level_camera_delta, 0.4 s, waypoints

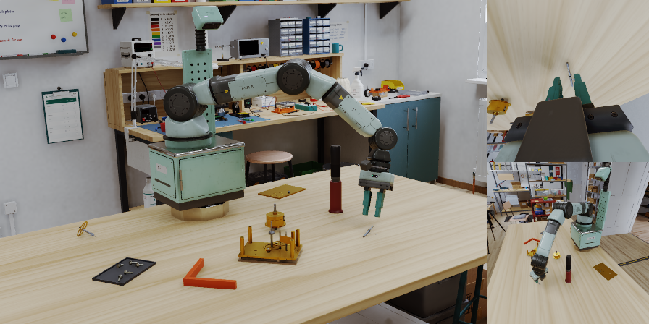R 365 571 1729, -20 94 -28, 88 4 -47, 26. Camera 624, -1 23 97, 100 4 0

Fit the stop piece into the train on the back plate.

R505491508472499510500
